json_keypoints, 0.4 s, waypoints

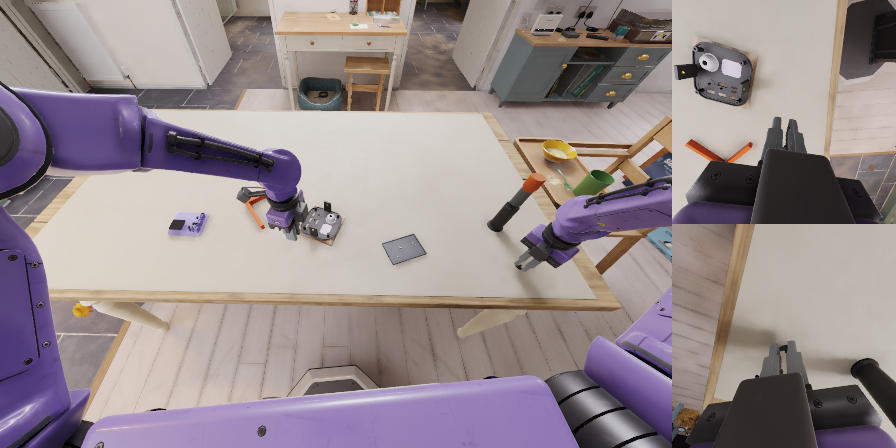R 396 -557 37, -1 0 -100, 88 47 0, 12. L 481 77 137, 0 0 -100, -93 36 0, 9. Base. Camera 124 -6 652, 59 -5 -81, -8 -100 0
{"right": {"points": [396.9, -557.3, 157.5, 382.1, -564.7, 37.6, 410.3, -549.6, 37.4]}, "left": {"points": [481.5, 77.2, 257.5, 467.4, 82.1, 137.5, 494.8, 71.5, 137.4]}, "base": [0.0, 0.0, 0.000]}

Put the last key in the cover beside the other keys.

{"right": {"points": [398.2, -557.2, 131.8, 383.4, -564.6, 11.9, 411.5, -549.5, 11.8]}, "left": {"points": [481.4, 77.3, 257.5, 467.1, 82.3, 137.5, 494.9, 71.6, 137.5]}, "base": [0.1, 0.0, 0.000]}
